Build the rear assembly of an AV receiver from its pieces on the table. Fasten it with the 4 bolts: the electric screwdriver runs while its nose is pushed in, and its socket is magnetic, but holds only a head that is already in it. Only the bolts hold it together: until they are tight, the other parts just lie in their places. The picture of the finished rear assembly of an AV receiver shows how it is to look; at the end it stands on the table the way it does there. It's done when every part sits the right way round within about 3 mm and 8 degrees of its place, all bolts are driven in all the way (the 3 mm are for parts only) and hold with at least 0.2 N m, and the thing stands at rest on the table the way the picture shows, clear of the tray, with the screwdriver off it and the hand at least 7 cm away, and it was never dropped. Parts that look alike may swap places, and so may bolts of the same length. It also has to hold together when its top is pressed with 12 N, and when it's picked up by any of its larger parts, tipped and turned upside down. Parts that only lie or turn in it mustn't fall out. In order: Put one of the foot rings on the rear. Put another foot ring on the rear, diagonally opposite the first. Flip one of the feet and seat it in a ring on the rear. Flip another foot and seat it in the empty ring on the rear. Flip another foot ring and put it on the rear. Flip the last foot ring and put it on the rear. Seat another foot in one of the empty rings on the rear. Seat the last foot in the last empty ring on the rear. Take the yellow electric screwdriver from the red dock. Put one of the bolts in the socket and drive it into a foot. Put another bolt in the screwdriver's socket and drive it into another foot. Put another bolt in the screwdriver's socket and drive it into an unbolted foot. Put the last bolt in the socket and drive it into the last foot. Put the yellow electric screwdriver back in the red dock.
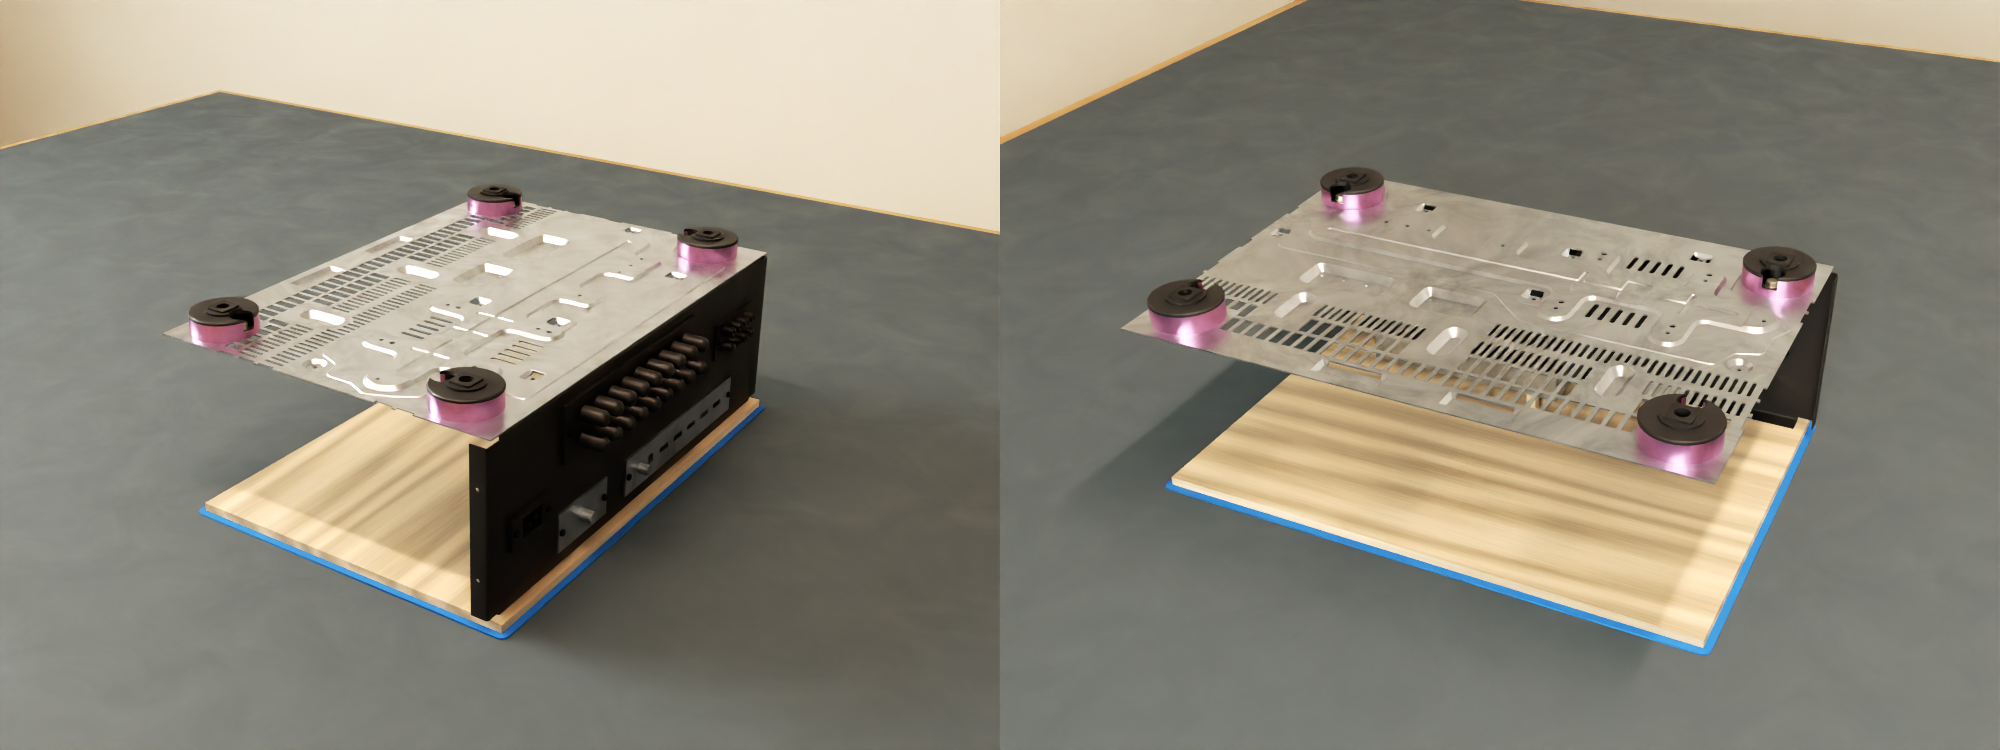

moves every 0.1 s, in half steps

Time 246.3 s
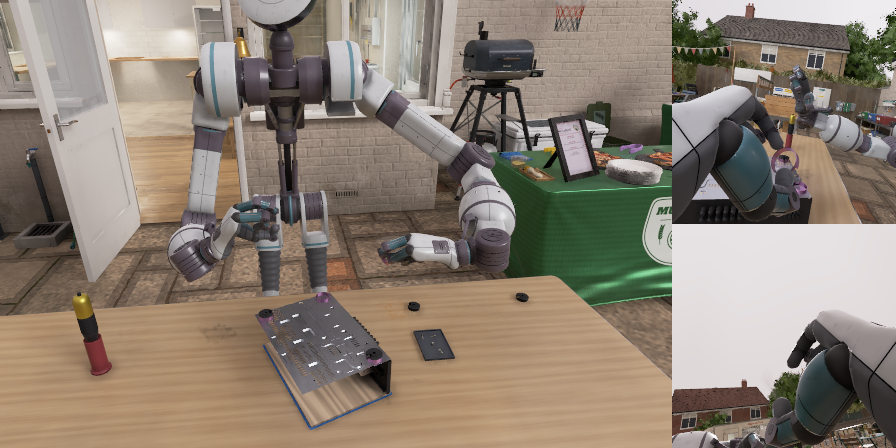C525 R466605486599500513506413451029t524524633i525592635m509554592e381658593 L530634493426553540566552554016t524468634i526418635m509445578e607604590

L457480501506484513500
L457480501506486513500e491526527
L457480501504486513500e483538529
L458478499504486513500e476546530
L458478499504484513500t500497498e476544530
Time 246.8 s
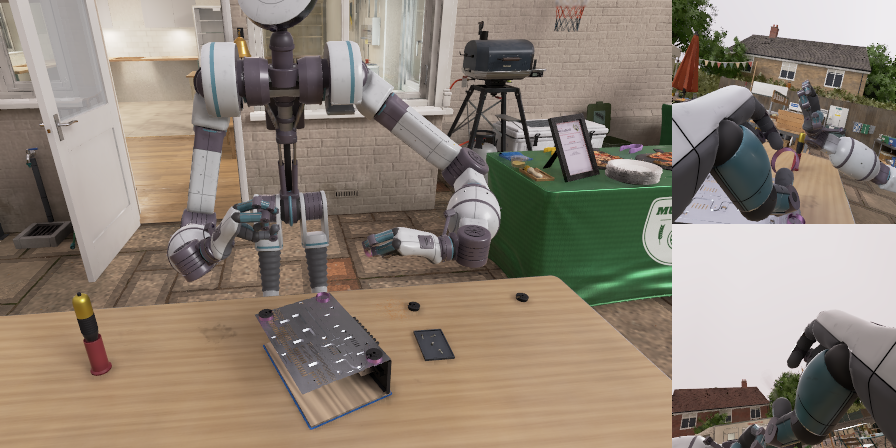C525 R466604486599500513506413451029t524524633i525592635m509554592e381658593 L519628492416544532553555564016t524468634i526418635m509445578e605611596

L460478499504486513500e477540528
L460478499504486513500e473542528
L460478499504486513500e469542527
L457482501504486513500
L457480501502486513500
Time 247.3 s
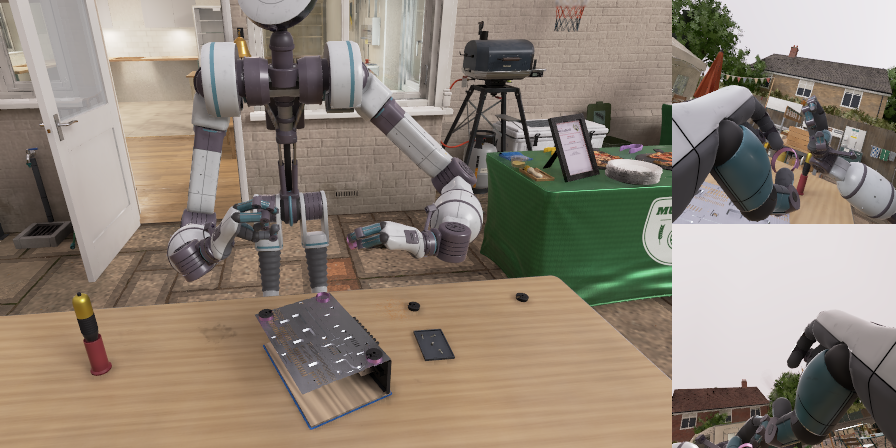C525 R466604486599500513506413451029t524524633i525592635m509554592e381658593 L508622491409533523539558571016t524468634i526418635m509445578e598621603

L457480501502486513500
L457480501502486513500
L460480499502486513500e465540524
L460480499502486513500e457548525
L460480499502486513500
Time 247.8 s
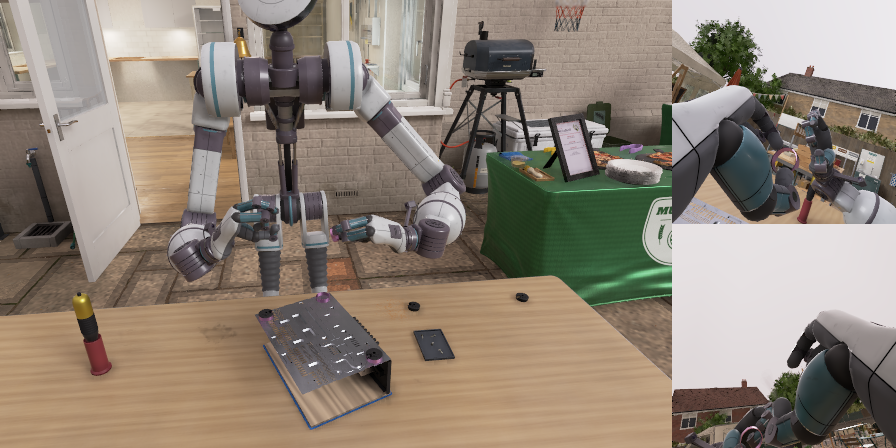C525 R466605486599500513506413451029t524524633i525592635m509554592e381658593 L498617491404523513525560576016t524468634i526418635m509445578e591629608

L460478499502486513500
L460476499502486513500
L460480499500486512500
L459480501500486512500
L459480501500486512500
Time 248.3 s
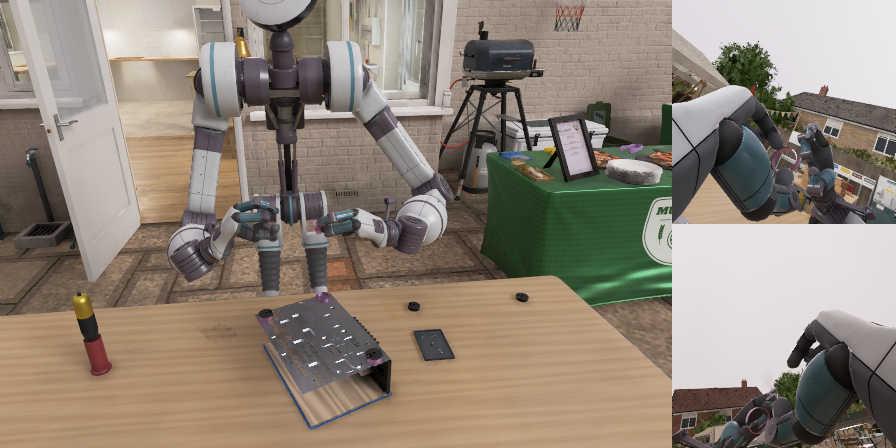C525 R466605486599500513506413451029t524524633i525592635m509554592e381658593 L488611490401514503511561579016t524468634i526418635m509445578e583637612

L457478501500486512500
L458478499500486512500e457530513
L459480501500488512500
L464484500498488512500
L472488499498490510500
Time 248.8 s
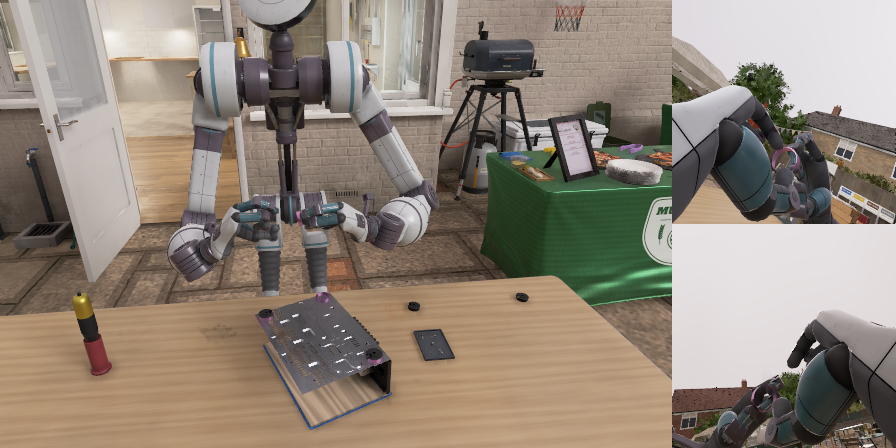C525 R466605486599500513506413451029t524524633i525592635m509554592e381658593 L477605490400503491495561579016t524468634i526418635m509445578e572645615

L480490500499494506500
L487494502499496504500
hold
hold
hold
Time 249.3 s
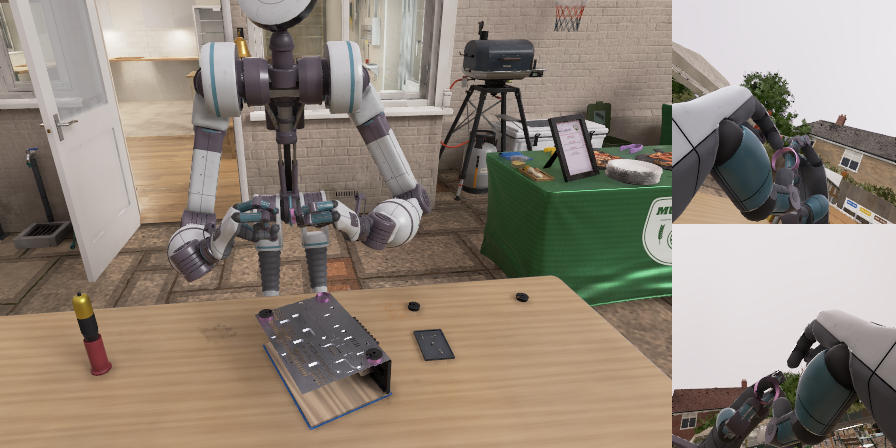C525 R466605486599500513506413451029t524524633i525592635m509554592e381658593 L474604490401500487490562578016t524468634i526418635m509445578e567647617

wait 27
R502500500
R504500501500498498500
R510500504501498494500
R515498507501496492500
R519498509502496490500
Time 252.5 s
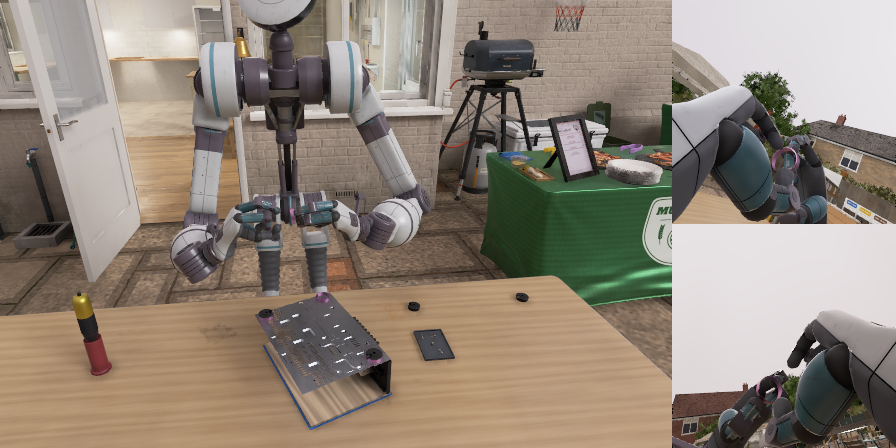C525 R467604487599497514505413450029t524524633i525592635m509554592e384658593 L474604490401500487490562578016t524468634i526418635m509445578e567647617

R521496510502494490500
R523500508501496492500
R521498506501496494500
R517500505
R516498503
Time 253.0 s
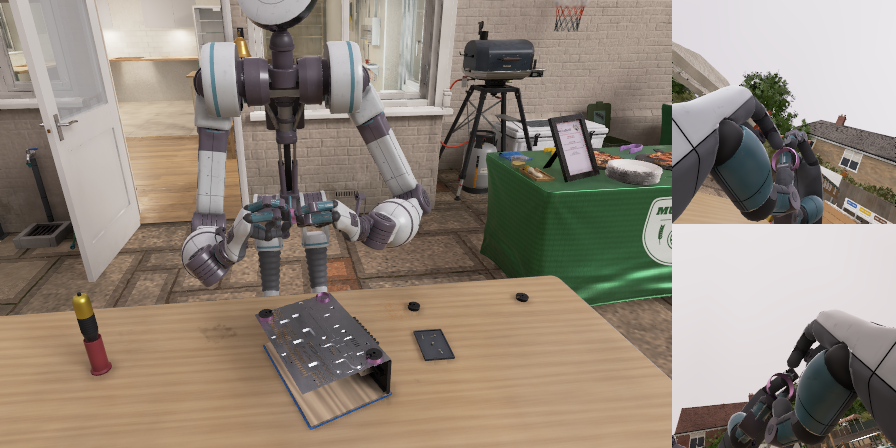C525 R473604489598490518501414450029t524524633i525592635m509554592e390659594 L474604490401500487490562578016t524468634i526418635m509445578e567647617

R512498502
R508498501
hold
hold
Rt500501500i500498500
Rt500505500i500495500
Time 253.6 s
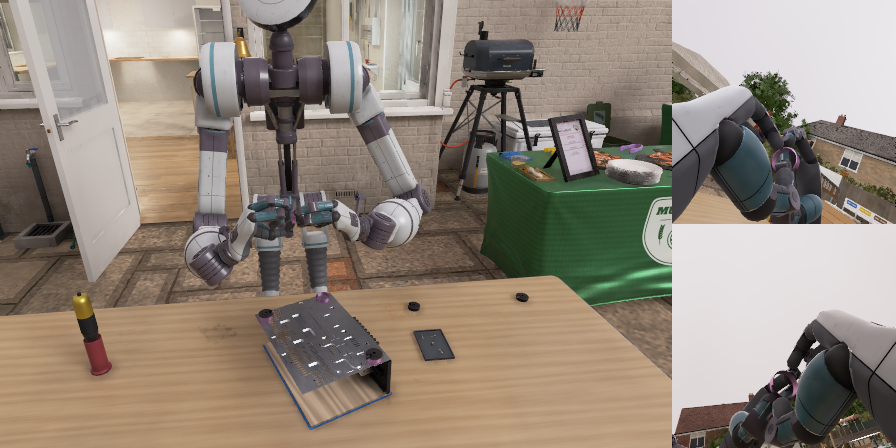C525 R475603489598490518501414450028t524525633i525591635m509554592e391660594 L474604490401500487490562578016t524468634i526418635m509445578e567647617

Rt500508500i501492500
Rt500508500i500495500
Rt500502500i500495500
Rt500497500i500499500 L500500500
Rt500499499i500498499m500500499
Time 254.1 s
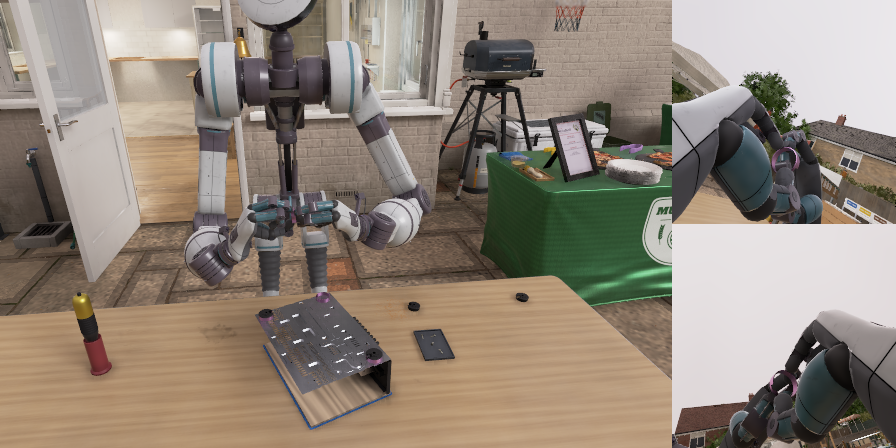C525 R475603489598490518501414450020t524529633i525584635m509554592e391660594 L474604490401500487490562578016t524468634i526418635m509445578e567647617

Rm500500496
Rt501504499i501496499
Rm500500496
Rm500500496
hold
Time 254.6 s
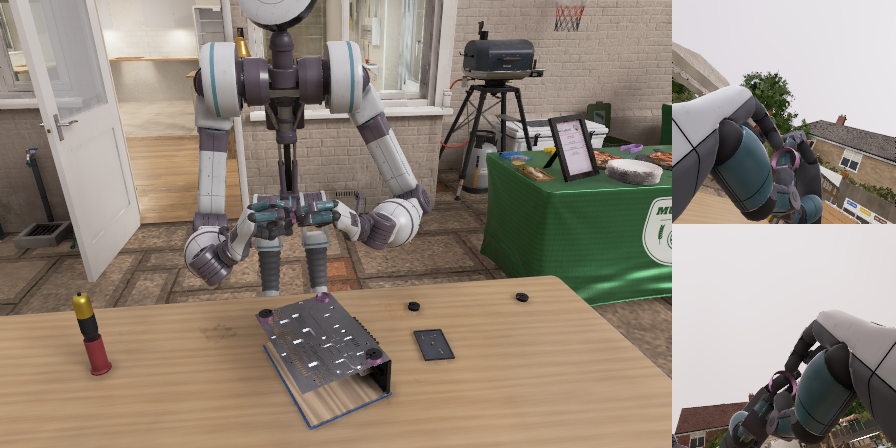C525 R474603489598491518501414450017t525531633i526582634m509555586e391660594 L475604490401500487490562578016t524468634i526418635m509445578e567647617

hold
hold
Rt499502499 Li501506498
Lt500499499i501503499
Ri500497499 Lt500501500i500499500
Ri500496499m500500499
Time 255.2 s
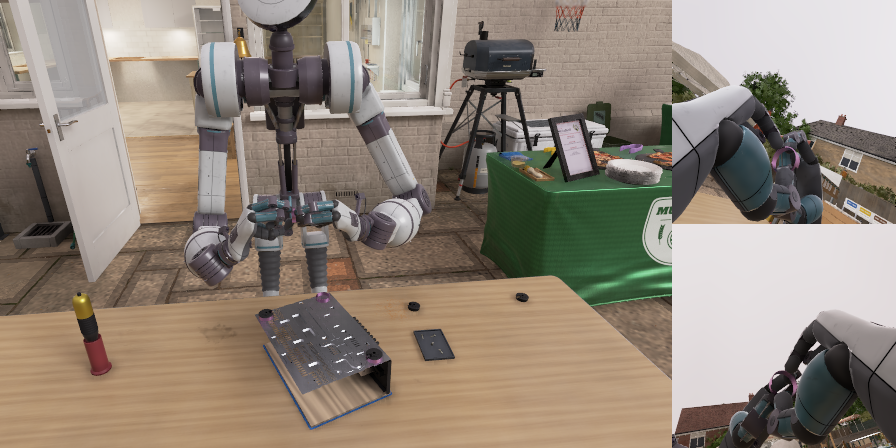C525 R474603489598490518501414450016t524532633i526582635m509555585e391660594 L475604490401500487490562578017t524468633i526418635m509445578e567647617

Rt500503499m500500498
Ri501495499 Lt500502500i500499500
Rt500505498i501493498m500500497 Lt500503500i499498500
Rt500506498m500501497 Lt500506500i499493500m500501502
Ri501492497m500501497 Lt500507500i499489499m500501507
